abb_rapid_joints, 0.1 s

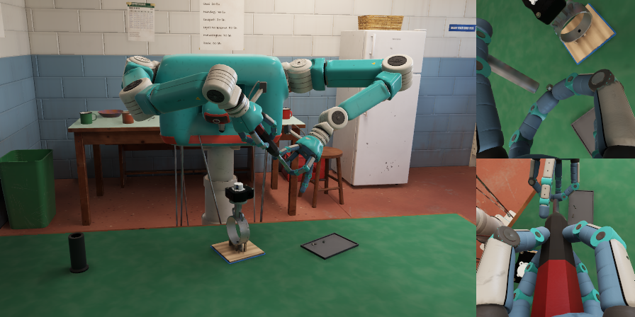R joints 81 10 -46 53 108 -91 68, 451 96 341, -44 56 -70, 85 0 -53, 21, tips 0 -17 123, 18 0 122, 0 18 123, -16 0 123. L joints 68 83 -92 136 -129 19 -66, 375 183 220, 36 -65 -67, -89 -45 -4, 0, tips 0 5 111, 76 0 121, 0 -5 111, -76 0 122. Torso joints 501. Base. Camera 1522 -62 587, -96 8 -27, 8 100 1
T_ROB_R: MoveAbsJ [81.5,10.1,-46.0,53.2,108.0,-91.1,68.0], vmax, fine, tool0;
T_ROB_R: g_MoveTo 21.1;
T_ROB_R: Set_thumb [0.0,-16.8,122.6];
T_ROB_R: Set_index [18.0,0.0,122.3];
T_ROB_R: Set_middle [0.0,17.7,122.6];
T_ROB_R: Set_ring [-16.4,0.0,122.8];
T_ROB_L: MoveAbsJ [68.5,82.6,-92.2,135.6,-128.8,18.5,-65.6], vmax, fine, tool0;
T_ROB_L: g_MoveTo 0.0;
T_ROB_L: Set_thumb [0.0,5.3,110.9];
T_ROB_L: Set_index [76.2,0.0,121.5];
T_ROB_L: Set_middle [0.0,-5.3,111.0];
T_ROB_L: Set_ring [-75.7,0.0,121.9];
Set_torso [500.8];
Set_base [0.0,0.0,0.0];

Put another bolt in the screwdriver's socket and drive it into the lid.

T_ROB_R: MoveAbsJ [81.5,10.2,-45.9,53.3,108.1,-91.1,68.1], vmax, fine, tool0;
T_ROB_R: g_MoveTo 6.2;
T_ROB_R: Set_thumb [-1.0,3.3,110.6];
T_ROB_R: Set_index [-11.9,2.0,101.5];
T_ROB_R: Set_middle [-3.0,-13.3,101.6];
T_ROB_R: Set_ring [13.6,2.0,102.7];
T_ROB_L: MoveAbsJ [62.8,83.7,-89.5,135.4,-136.6,14.5,-66.6], vmax, fine, tool0;
T_ROB_L: Set_thumb [0.0,-0.6,106.9];
T_ROB_L: Set_index [75.9,0.0,121.6];
T_ROB_L: Set_middle [0.0,8.7,98.0];
T_ROB_L: Set_ring [-75.6,0.0,122.0];
Set_base [0.1,0.0,0.0];
